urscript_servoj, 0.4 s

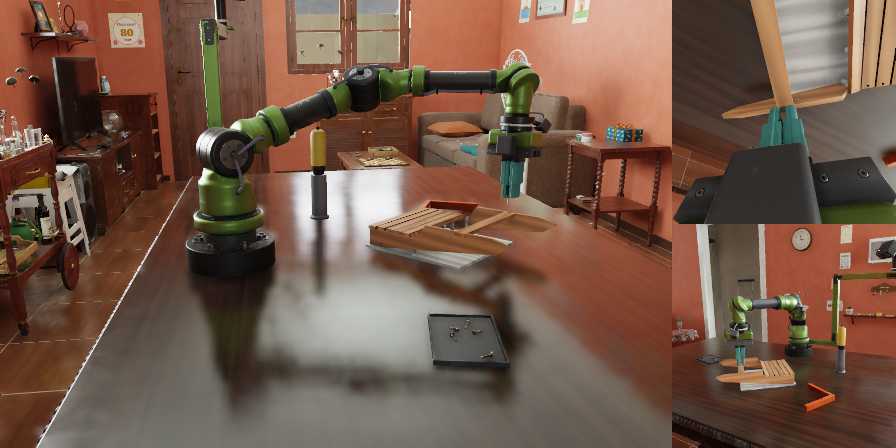R joints -25 68 -69 48 -87 -111 -23, 567 15 115, -4 -5 -100, -64 77 -1, 6. Camera 73 -1130 382, 11 96 -27, 99 -12 -2
servoj([-0.4426, 1.1922, -1.2008, 0.8441, -1.5155, -1.9317, -0.3956])
rq_move(239)

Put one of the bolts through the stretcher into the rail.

servoj([-0.4160, 1.2110, -1.1781, 0.7876, -1.5069, -1.9443, -0.3591])
rq_move(255)
